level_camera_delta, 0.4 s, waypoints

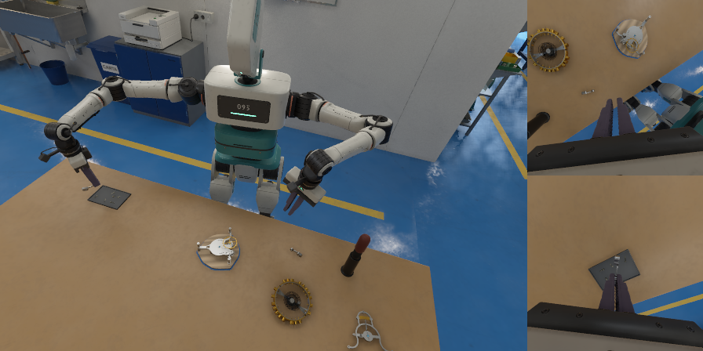R -630 853 816, 14 99 4, -59 5 81, 4. L 147 752 636, -19 97 13, -75 -23 63, 11. Base. Camera 954, 5 68 73, 100 -7 0

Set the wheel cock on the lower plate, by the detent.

R579492482493448488501 L493493502499527513504 B500500500
